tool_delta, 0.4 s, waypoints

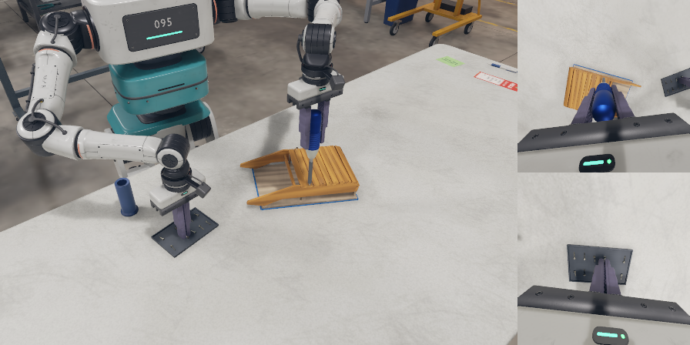R -195 794 732, -3 100 1, -72 -2 -69, 2. L 132 599 860, 2 100 -1, -85 1 -53, 37. Base. Camera 809, 0 63 77, 100 0 0

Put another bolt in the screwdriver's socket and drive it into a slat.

R500500501500500500498 L501500500500500500490 B500500500
